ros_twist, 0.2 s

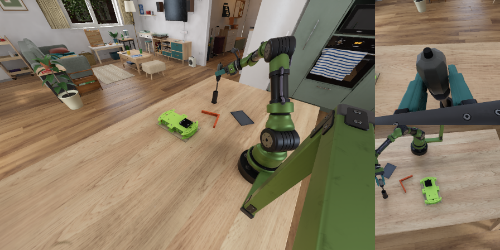R 480 -354 238, 85 15 -51, 19 -98 2, 36. Camera 37 439 553, 50 -54 -67, -73 -68 0

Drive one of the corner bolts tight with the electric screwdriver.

twist: {linear: {x: -0.050, y: 0.116, z: 0.059}, angular: {x: -0.47, y: 0.13, z: 0.88}}
gripper: {position: 0.000}
